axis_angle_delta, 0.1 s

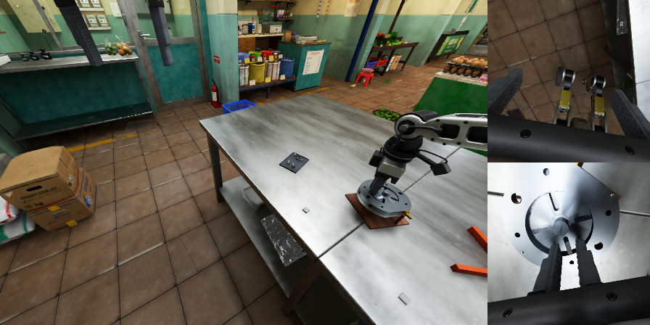R 485 -397 81, -2 -1 -100, -79 62 1, 19. L 459 188 429, 0 0 -100, -1 -100 0, 110. Base. Head 0 40. Camera 125 0 482, 77 0 -64, 0 -100 0

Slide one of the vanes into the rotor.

right position: 0.0 0.0 0.0; gripper: 2.0
left position: 0.0 0.0 0.0; rotation: 0.01 0.01 -1.00 0.1
base: 0.0 0.0 0.0
